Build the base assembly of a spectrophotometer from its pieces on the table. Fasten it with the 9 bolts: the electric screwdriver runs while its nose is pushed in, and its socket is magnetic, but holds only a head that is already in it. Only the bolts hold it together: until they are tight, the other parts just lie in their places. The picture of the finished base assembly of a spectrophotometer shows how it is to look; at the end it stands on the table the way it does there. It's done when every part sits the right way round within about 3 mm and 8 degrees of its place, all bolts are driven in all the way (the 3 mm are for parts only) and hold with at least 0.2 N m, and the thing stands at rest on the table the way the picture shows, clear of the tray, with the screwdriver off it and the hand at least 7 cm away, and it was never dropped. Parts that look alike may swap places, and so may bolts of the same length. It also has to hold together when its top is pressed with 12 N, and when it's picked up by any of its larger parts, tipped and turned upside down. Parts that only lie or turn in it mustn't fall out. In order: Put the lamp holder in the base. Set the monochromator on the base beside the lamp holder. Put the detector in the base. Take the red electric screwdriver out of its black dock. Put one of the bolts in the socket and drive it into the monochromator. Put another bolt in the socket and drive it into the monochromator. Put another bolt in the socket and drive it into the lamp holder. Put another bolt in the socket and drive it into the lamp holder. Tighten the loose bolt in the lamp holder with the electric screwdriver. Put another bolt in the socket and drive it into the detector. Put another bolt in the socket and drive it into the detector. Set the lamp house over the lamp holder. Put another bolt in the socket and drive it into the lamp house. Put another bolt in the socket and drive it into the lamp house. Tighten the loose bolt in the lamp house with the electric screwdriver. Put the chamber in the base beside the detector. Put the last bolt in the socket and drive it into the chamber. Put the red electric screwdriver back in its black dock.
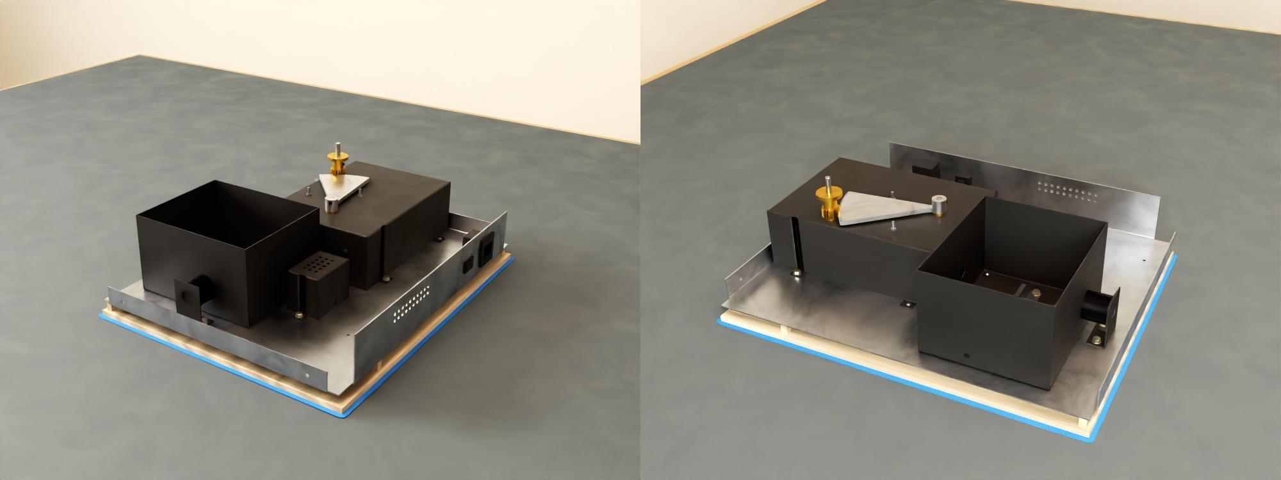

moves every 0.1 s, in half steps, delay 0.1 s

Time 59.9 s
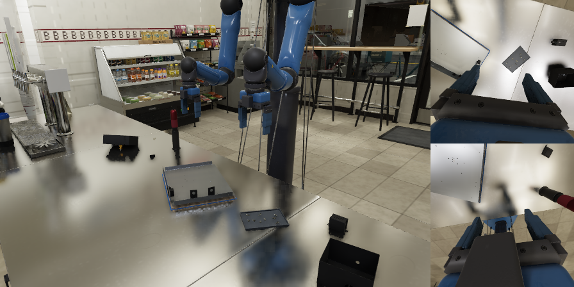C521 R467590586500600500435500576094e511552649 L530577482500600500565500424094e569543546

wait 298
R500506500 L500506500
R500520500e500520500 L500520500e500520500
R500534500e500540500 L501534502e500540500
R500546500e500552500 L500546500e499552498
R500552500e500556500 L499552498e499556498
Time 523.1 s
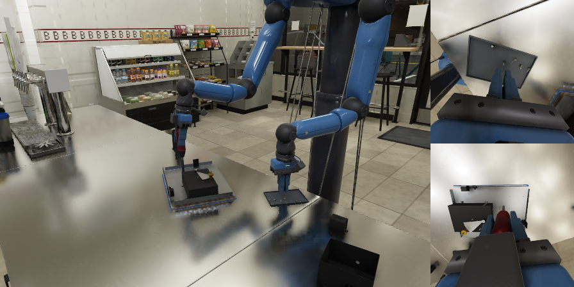C521 R458605530483598492457500590036e533558580 L560643492501600500403500478008e633570522

R501494502
R502492499
hold
R502498499
R502500499
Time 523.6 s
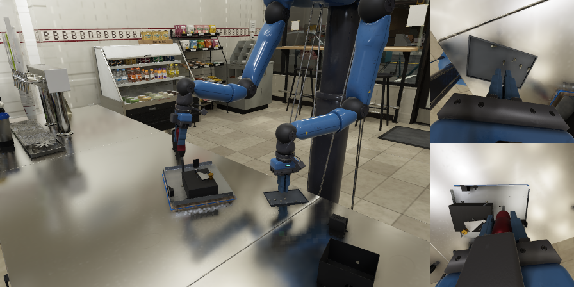C521 R458605530483598492457500590036e533558580 L560643492501600500403501478008e633570522

R502500499
R500500500
R500500500
hold
hold
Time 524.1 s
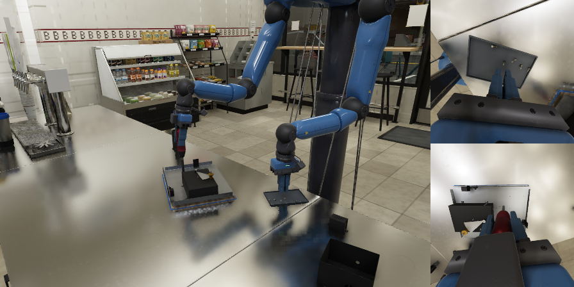C521 R458605530483598492457500590036e533558580 L560643492501600500403500478008e633570522

hold
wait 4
R501496502
R501494502
hold
hold
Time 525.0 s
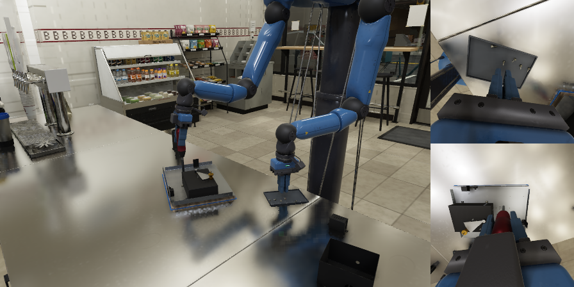C521 R458605530483598492457500590036e533558580 L560643492501600500403501478008e633570522

hold
R503500500
hold
R500500500
R500500500
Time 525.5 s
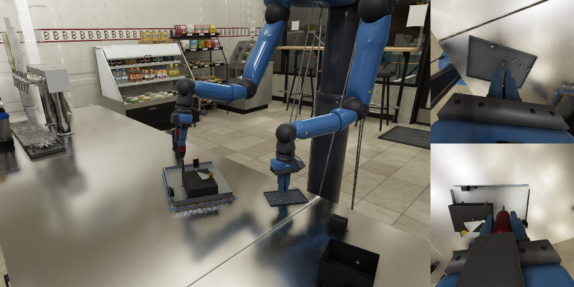C521 R458605530483598492457500590036e533558580 L560643492501600500403500478008e633570522

hold
hold
hold
hold
hold
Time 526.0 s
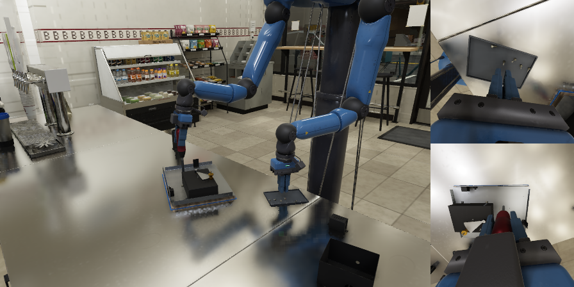C521 R458605530483598492457500590036e533558580 L560643492501600500403500478008e633570522

hold
R501504502
R500508500
R500510500
R500508500
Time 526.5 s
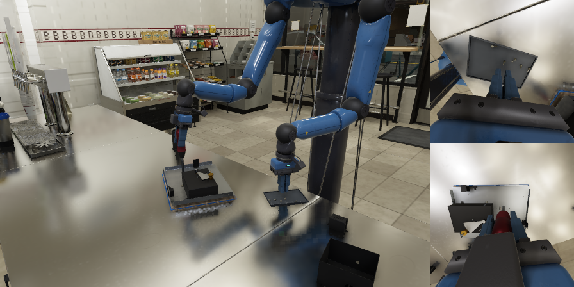C521 R458606530483598492457500590036e533558580 L560643492500600500403500478008e633570522

R500508500
hold
R501508502
R501508502
hold
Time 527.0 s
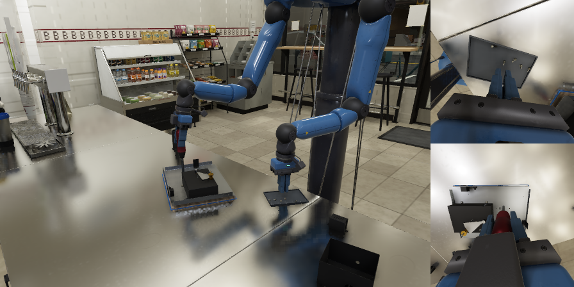C521 R458606530483598492457500590036e533558580 L560643492500600500403500478008e633570522

hold
hold
hold
R500508500
hold
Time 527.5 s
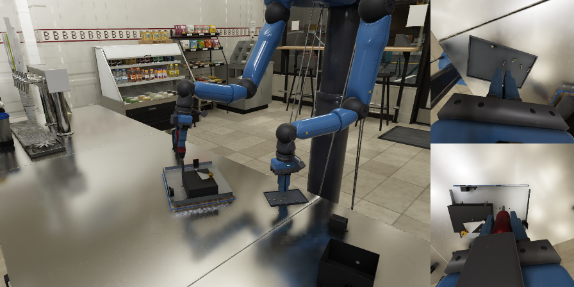C521 R458606530483598492457500590036e533558580 L560643492500600500403500478008e633570522

hold
R501508502
hold
hold
R500508500
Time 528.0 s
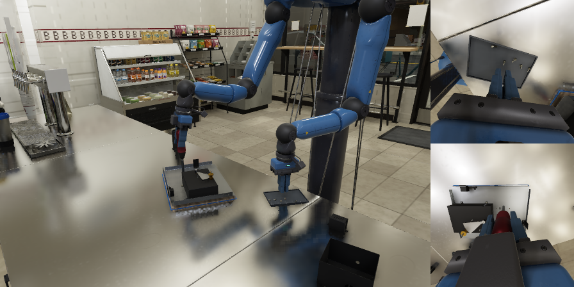C521 R458607530483598492457500590036e533558580 L560643492500600500403500478008e633570522

hold
R501508502
hold
hold
hold
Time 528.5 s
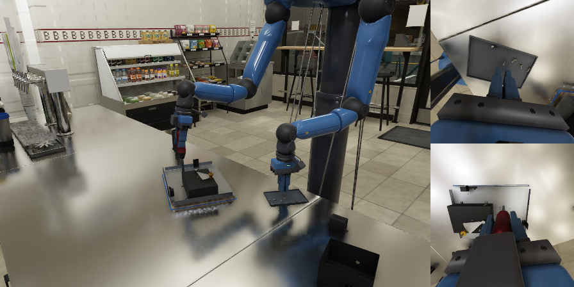C521 R458607530483598492457500590036e533558580 L560643492500600500403500478008e633570522

hold
hold
R500508500
hold
hold
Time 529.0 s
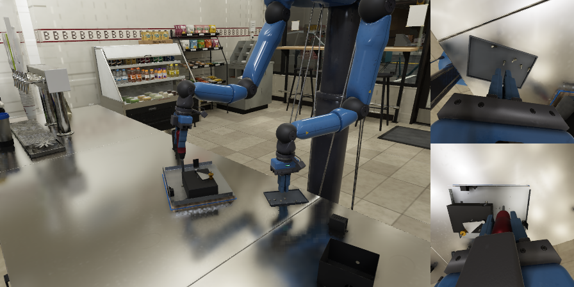C521 R458607530483598492457500590036e533558580 L560643492500600500403500478008e633570522

hold
hold
hold
hold
hold
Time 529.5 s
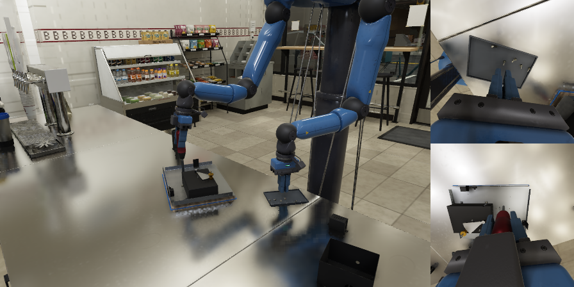C521 R458607530483598492457500590036e533558580 L560643492500600500403500478008e633570522

hold
hold
R501502502
R501498502
R501498502
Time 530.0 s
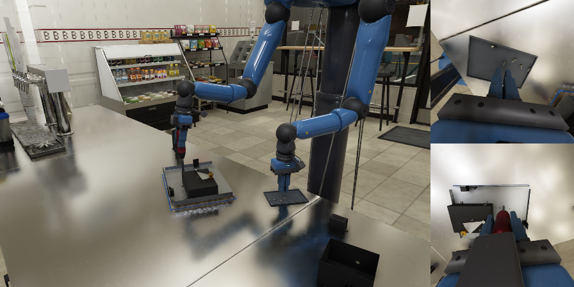C521 R458606530483598492457500590036e533558580 L560643492501600500403500478008e633570522

hold
hold
hold
hold
R500500500
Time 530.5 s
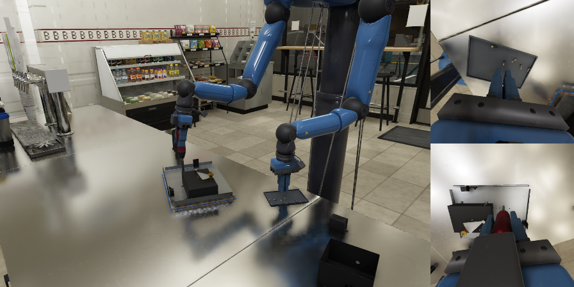C521 R458606530483598492457500590036e533558580 L560643492501600500403500478008e633570522

hold
hold
hold
hold
hold
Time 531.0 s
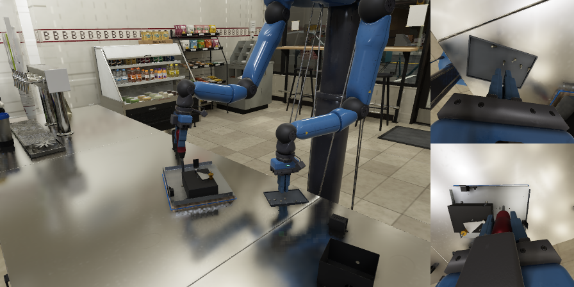C521 R458606530483598492457500590036e533558580 L560643492501600500403500478008e633570522

hold
L500498500
R500498500 L500492500
R500494500 L500486500
R500488500 L501480502
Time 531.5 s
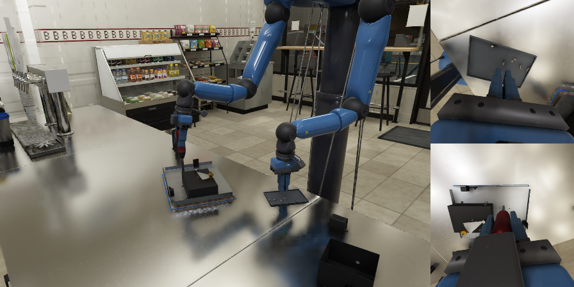C521 R458606530483598492457500590036e533558580 L560641492501600500403500478008e633570522

R501482502500498500500 L501472502
R506474501500492500500 L503466500
R511476502500484500500 L503468500
R517482502499480498500 L503474500
R518490504499478498500 L500480500
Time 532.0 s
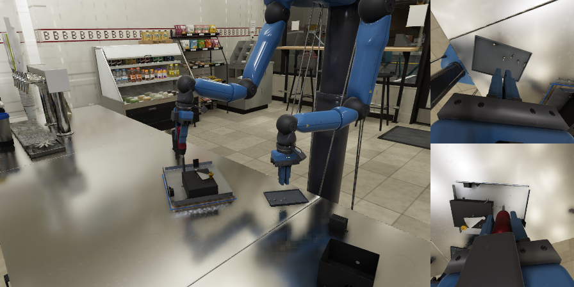C521 R460602530484598490450500586036e533558581 L560634492500600500403500478008e634570522

R519496506500476500500 L500488500
R516500505500480500500
R510500503500488500500
R506500501500494500500
hold
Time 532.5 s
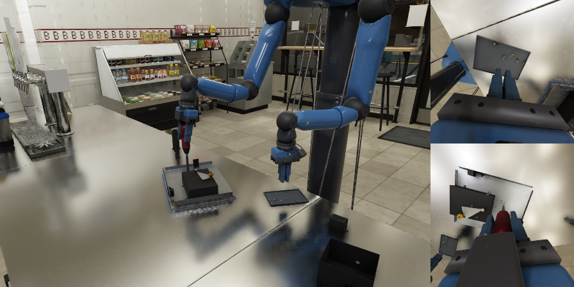C521 R463602531486598488436501577036e536560583 L560632492501600500403500478008e634570522

R503498500
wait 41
R500498500
R497502500
R494504499
R496506498
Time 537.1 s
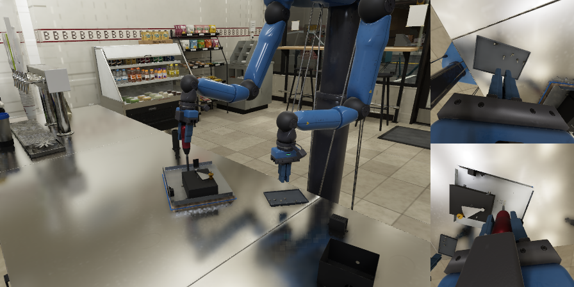C521 R463603531486598488436501577036e536560583 L560632492501600500403500478008e634570522

R499508498
R500506500
R501504502
R501504502
R503504500
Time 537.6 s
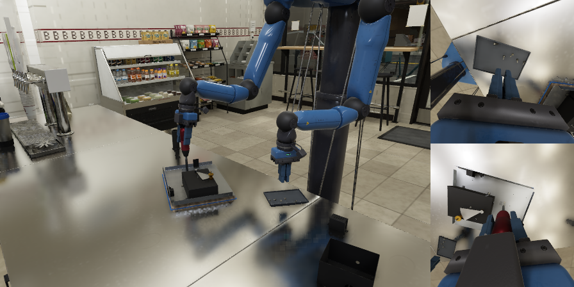C521 R462605531486598488436501577036e536560583 L560632492501600500403500478008e634570522

R503506500
R503510500
R501510502
R500512500
hold
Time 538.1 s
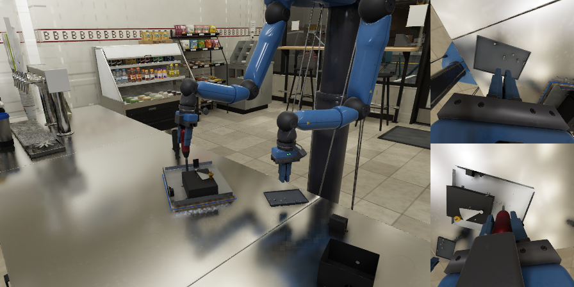C521 R463606531486598487436500577036e536560583 L561632492500600500403500478008e634570522

hold
R501508502
hold
hold
hold
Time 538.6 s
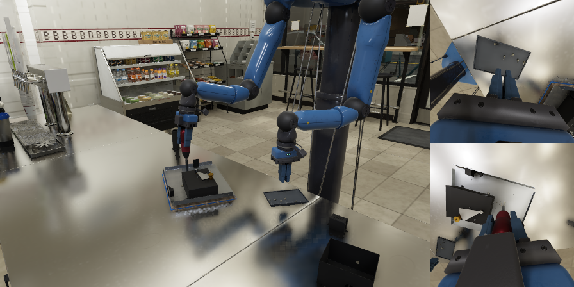C521 R463607531486598487436501577036e536560583 L561632492500600500403500478008e634570522

hold
hold
hold
hold
R500508500
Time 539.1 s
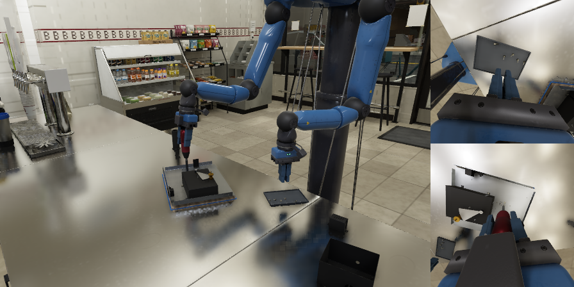C521 R463607531486598487435501576036e536560583 L561632492500600500403500478008e634570522

hold
R500508500500500500500
hold
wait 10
R500504500
R500500500
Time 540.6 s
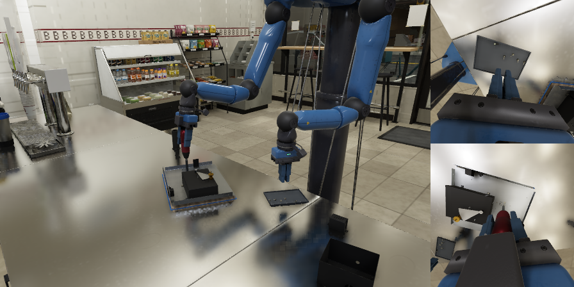C521 R463607531486598488435500576036e536560583 L561632492500600500403500478008e634570522

R500498500
R500498500
hold
L500498500
hold
hold
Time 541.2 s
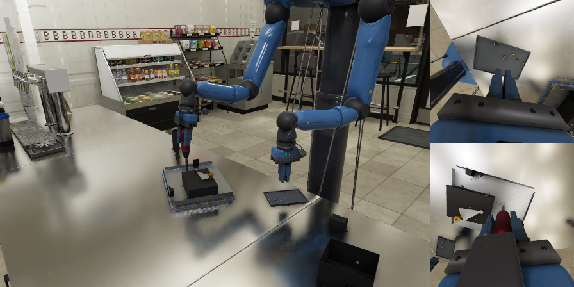C521 R463606531486598488435501576036e536560583 L560632492501600500403500478008e634570522

hold
hold
hold
hold
hold
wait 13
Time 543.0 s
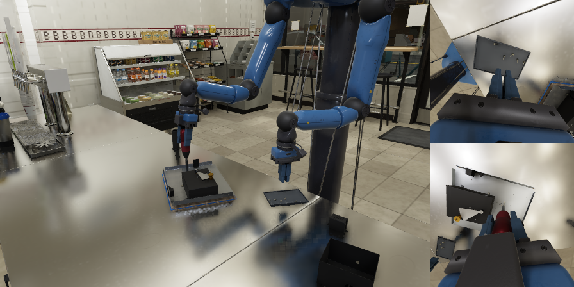C521 R463606531486598488435501576036e536560583 L560632492501600500403500478008e634570522

hold
hold
hold
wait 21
L500502500
R500498500 L500506500
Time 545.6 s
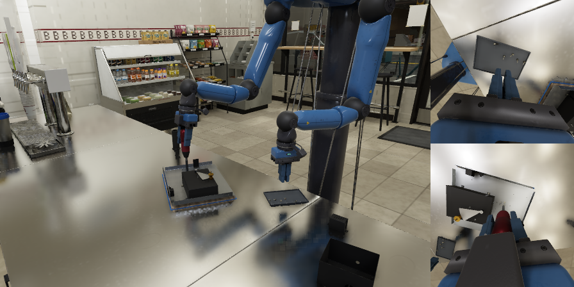C521 R463606531486598488435501576036e536560583 L560632492501600500403500478008e634570522

R500496500 L500512500
R501490502 L500516500
R503482500 L500522500
R503470500 L501528502
R506462501 L501528502
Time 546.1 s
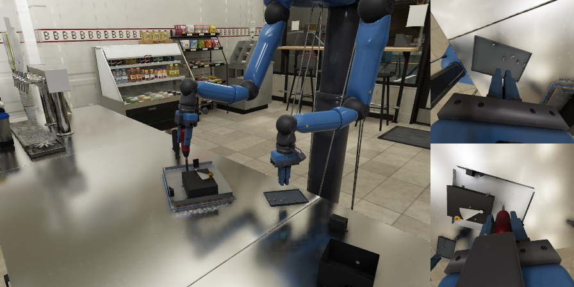C521 R463604531486598488435501576036e536560583 L560637492501600500403501478008e634570522

R508456501 L502524499
R513452498 L502520499
R518450494 L500514500
R522452493 L501508502
R524458492 L501504502
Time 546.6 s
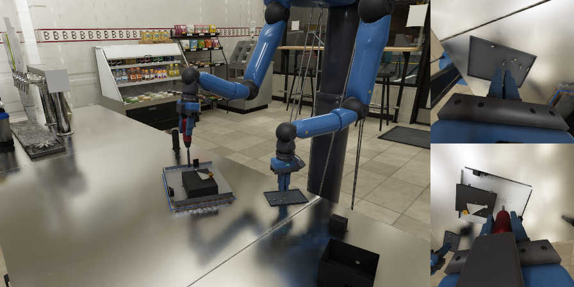C521 R466592530486598487435501576036e536560582 L560642492501600500403501478008e633570522

R521468492
R517478492
R509486496
hold
hold
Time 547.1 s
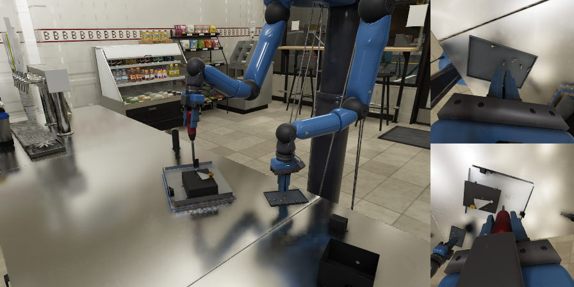C521 R471586528486598487435501576036e537560581 L560643492501600500403500478008e633570522

hold
L502500499
R503496500
hold
hold
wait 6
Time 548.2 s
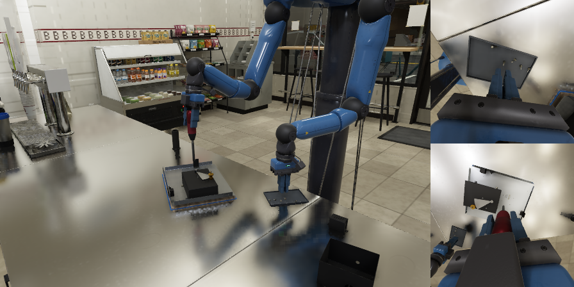C521 R471586528486598487435501576036e537560581 L560643492501600500403500478008e633570522

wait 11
L500502500
L502506499
L502510499500502500500
L502516496500504500500
L502516496
L502514499
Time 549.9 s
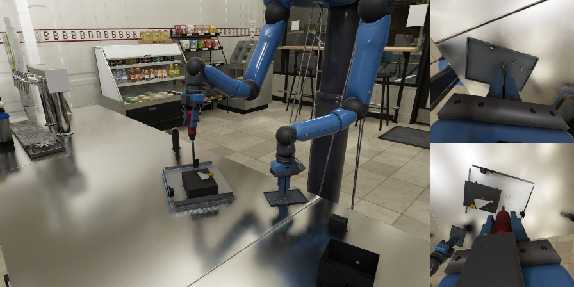C521 R471586528486598487435501576036e537560581 L561646491501600500402501479008e633570522

L500512500
L500512500
L500508500
L501504502
L501504502500500500492
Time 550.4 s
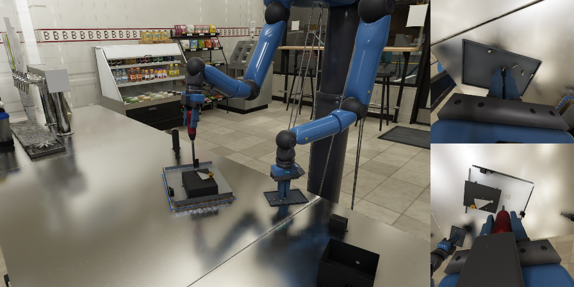C521 R471586528486598487435501576036e537560581 L560649491501600500402501479008e632570521

hold
hold
hold
hold
hold
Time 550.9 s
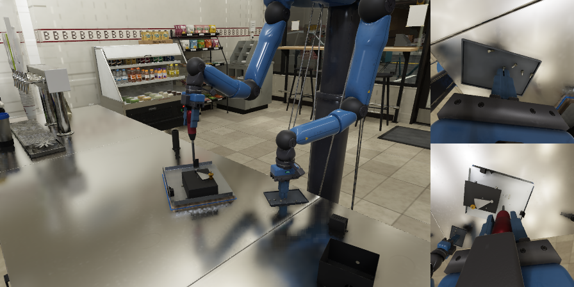C521 R471586528486598487435501576036e537560581 L560649491500600500402500479001e632570521

hold
hold
hold
R500498500
hold
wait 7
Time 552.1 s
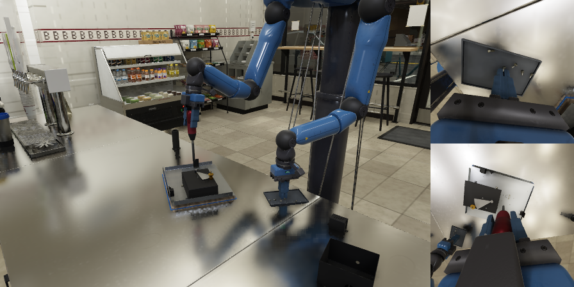C521 R471586528486598487435501576036e537560581 L560649491500600500402500479002e632570521

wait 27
R505496496499496498500 L503500500
R516496485496488495500 L503494500
R532496469494478492500 L503484500499502498500
R550496453490466490500 L502474499494504499500
R564496445486458488500 L502472496487508500500
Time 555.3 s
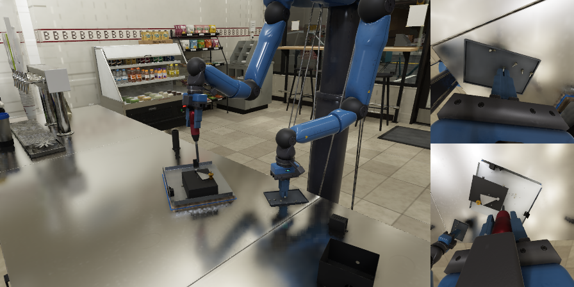C521 R477586522494598481424508564036e537560579 L561646491501600498402501481002e633570522

R568496447485456486500 L504478489473518497500
R569498449485456486500 L506486485460528497500
R571502452485458486500 L505490484453536497500
R574502452482458486500 L504490485453540497500
R577502456480458487500 L504490485455540496500
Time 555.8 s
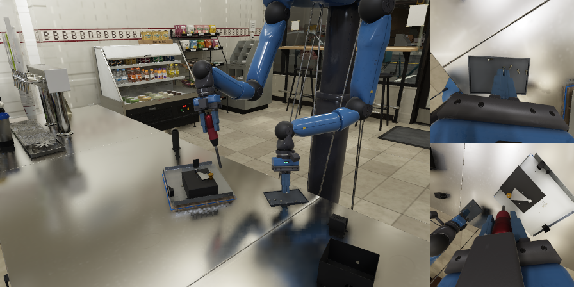C521 R495586509515594470408524530036e540560578 L562642487499594467400501505002e638570524

R579502459480458487500 L504488485456542495500
R579502462479458486500 L502488486458544497500
R578502464476460485500 L502490489459546495500
R581502468476462485500 L501490492461546494500
R580502470476462485500 L500488493462548493500
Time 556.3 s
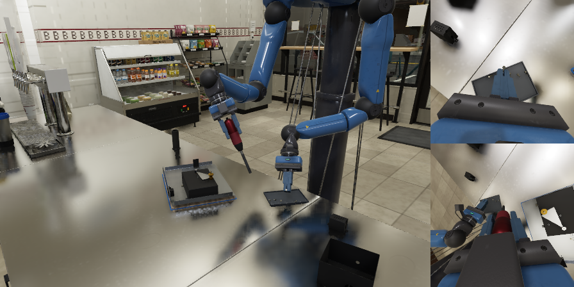C521 R516588497540584463408537486036e543561577 L562639484482574435411515542002e648570525

R577506476475464486500 L500488493464548492500
R566512481479472488500 L498490494464550492500
R548520487487484492500 L498490494466550491500
R528524491495494496500 L500490497468546491500
R516518495499498498500 L500492500475538493500
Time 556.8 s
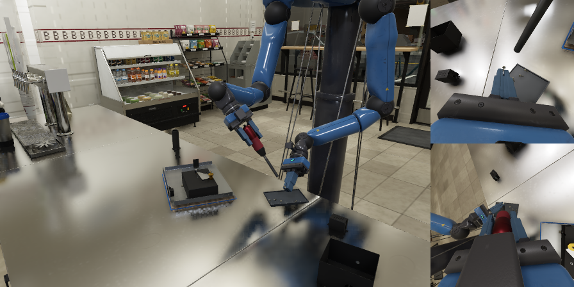C521 R534592491557572461419541458036e548562577 L561635482452551429443544570002e661568525

R510512497 L498496501484526495500
L500498500493512498500
hold
hold
hold
hold
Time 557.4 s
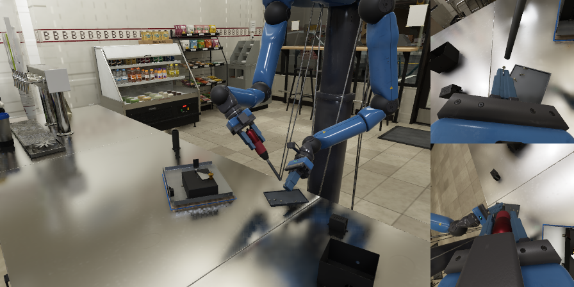C521 R535594491557572462420541457036e548562577 L561635482445547432453550573002e664567526

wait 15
R503500500
R504502499
R508506497
R509510496
R509512496
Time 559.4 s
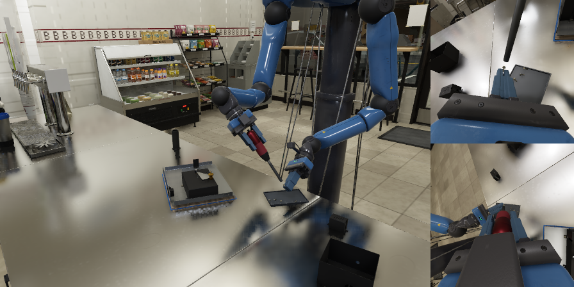C521 R536596490557572462420541457036e549563577 L561635482445547432453550573002e664567526

R509510496 L501498502
R506506498
R503502500 L500498500
hold
R500498500
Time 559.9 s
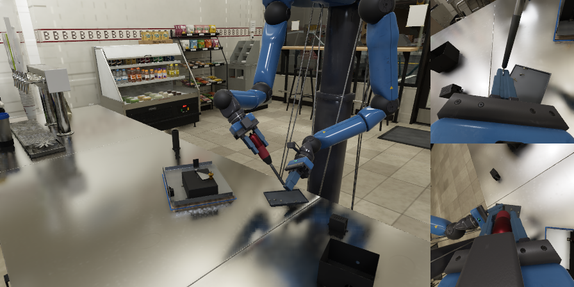C521 R538598489557572462420541457036e550563577 L561635482445548432453550573002e664567526

L500498500498500501500
hold
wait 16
R503500500
R502500499
hold
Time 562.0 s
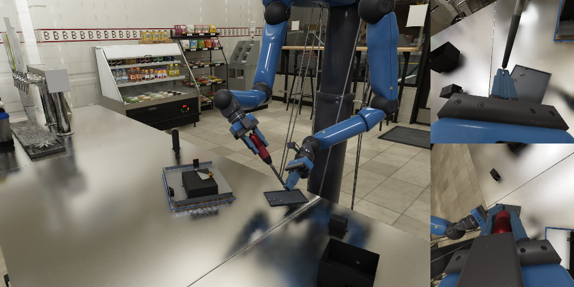C521 R538598489558572462420541457036e550563577 L561635482445547431453550572002e664567526

R503498500
R502500503
hold
R500500503
R498500501
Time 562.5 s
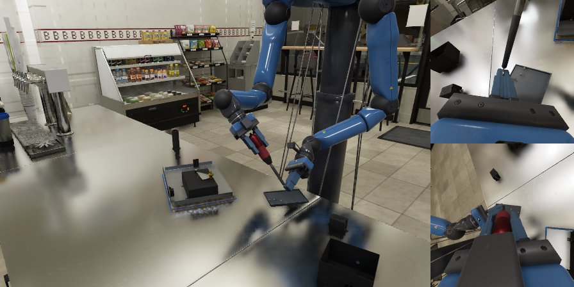C521 R538598489557572461419541457036e550563578 L561635482445547431453550572002e664567526

R499500498
R500500497
R503498498
hold
hold
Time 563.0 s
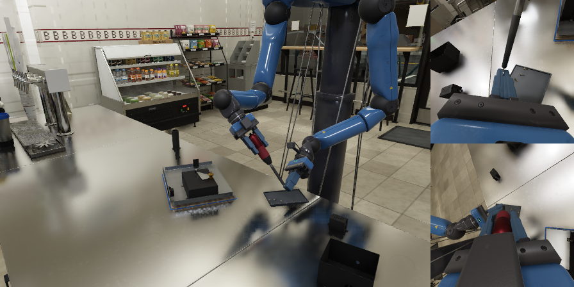C521 R538598489557572462420541457036e550563577 L561635481445547431453550572002e664567526

R502500503
hold
hold
R502502499508512497500
R500504497520530490500
